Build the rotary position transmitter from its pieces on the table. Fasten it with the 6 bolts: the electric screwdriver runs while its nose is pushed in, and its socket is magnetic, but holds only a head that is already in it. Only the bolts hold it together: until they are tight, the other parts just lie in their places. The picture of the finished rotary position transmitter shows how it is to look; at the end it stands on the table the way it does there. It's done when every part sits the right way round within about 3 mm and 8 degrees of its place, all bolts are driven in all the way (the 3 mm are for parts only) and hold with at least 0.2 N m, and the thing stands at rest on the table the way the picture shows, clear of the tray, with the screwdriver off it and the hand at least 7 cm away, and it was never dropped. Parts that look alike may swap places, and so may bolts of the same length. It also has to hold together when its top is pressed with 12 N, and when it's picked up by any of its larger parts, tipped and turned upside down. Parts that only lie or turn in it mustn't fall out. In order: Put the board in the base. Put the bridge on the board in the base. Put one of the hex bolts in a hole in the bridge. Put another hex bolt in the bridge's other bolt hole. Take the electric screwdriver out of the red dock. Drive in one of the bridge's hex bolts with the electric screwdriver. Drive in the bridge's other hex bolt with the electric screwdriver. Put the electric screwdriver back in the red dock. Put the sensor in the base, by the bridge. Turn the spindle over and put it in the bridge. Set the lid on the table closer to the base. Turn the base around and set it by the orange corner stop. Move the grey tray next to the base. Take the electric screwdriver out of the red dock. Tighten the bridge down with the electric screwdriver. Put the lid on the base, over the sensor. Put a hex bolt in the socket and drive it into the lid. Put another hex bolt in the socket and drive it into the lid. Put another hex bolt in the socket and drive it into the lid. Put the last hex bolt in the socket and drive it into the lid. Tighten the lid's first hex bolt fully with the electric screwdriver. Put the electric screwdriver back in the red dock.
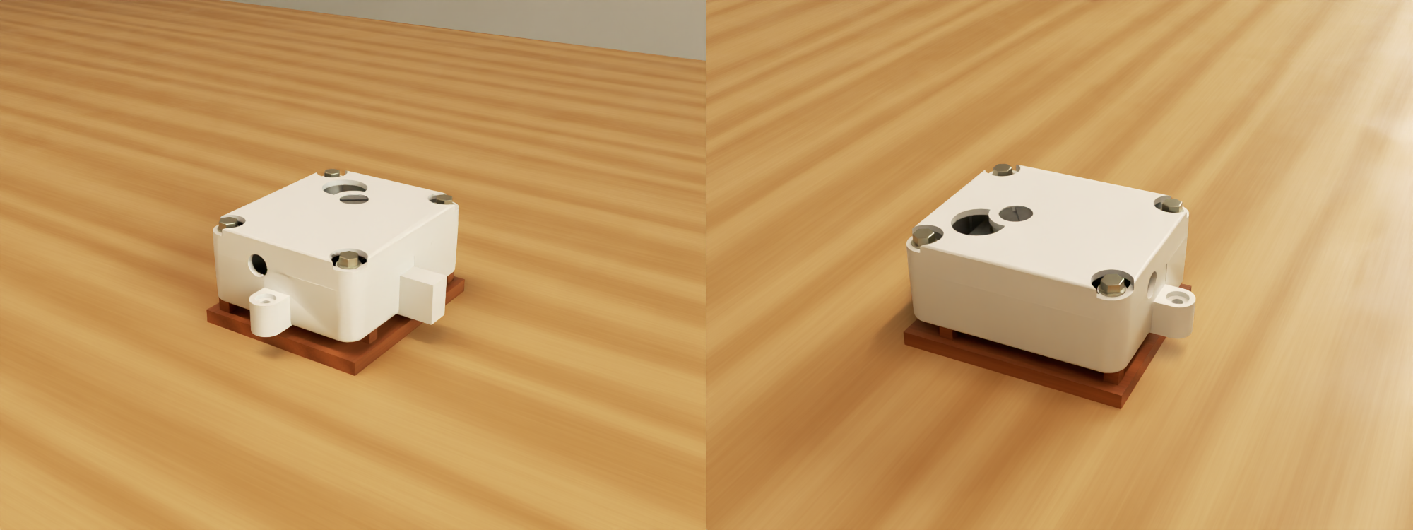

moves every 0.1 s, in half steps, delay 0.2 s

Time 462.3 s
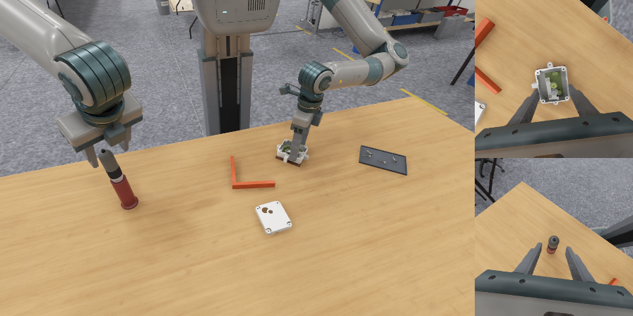C544 R423594353464587535568499573062e385511384 L549639403499600500552500585074e621578448

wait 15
L500494502
L500476502
L498458500500504500500
L489444498500522500500e501468469
L481442496500542500500
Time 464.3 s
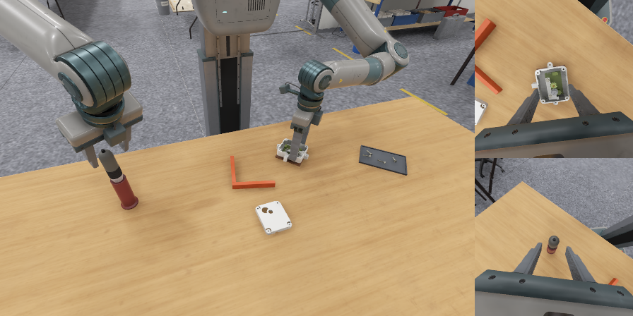C544 R423594353464587535568499573062e385511384 L549638403499600500552500585074e621578447

L472452494498562500500
L470466493498572500500
L472478494498576500500
L474484496500578500500
L476486495500578500500
